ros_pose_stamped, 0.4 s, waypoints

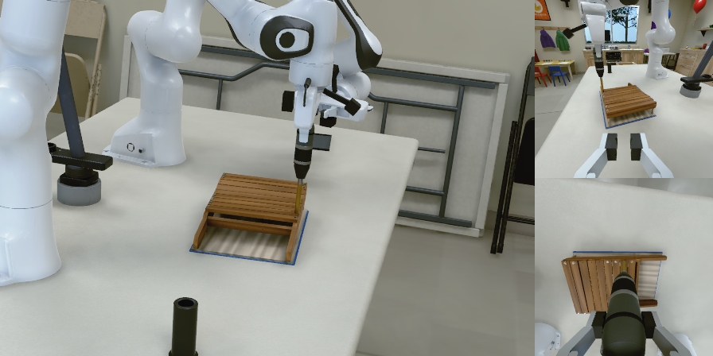R 522 -18 245, 0 0 -100, 11 -99 0, 37. L 488 343 194, -20 -98 -7, -98 20 0, 14. Camera 830 -1692 751, -21 92 -34, 97 25 8
right_pose: {position: {x: 0.5222, y: -0.0179, z: 0.2453}, orientation: {x: -0.998, y: -0.057, z: -0.001, w: 0.002}}
right_gripper: {position: 0.0365}
left_pose: {position: {x: 0.4878, y: 0.3428, z: 0.1938}, orientation: {x: 0.462, y: -0.566, z: 0.430, w: 0.531}}
left_gripper: {position: 0.0137}

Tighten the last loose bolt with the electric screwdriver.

right_pose: {position: {x: 0.5222, y: -0.0179, z: 0.2421}, orientation: {x: -0.999, y: -0.054, z: -0.007, w: -0.001}}
right_gripper: {position: 0.0013}
left_pose: {position: {x: 0.4874, y: 0.3425, z: 0.1938}, orientation: {x: 0.462, y: -0.568, z: 0.430, w: 0.528}}
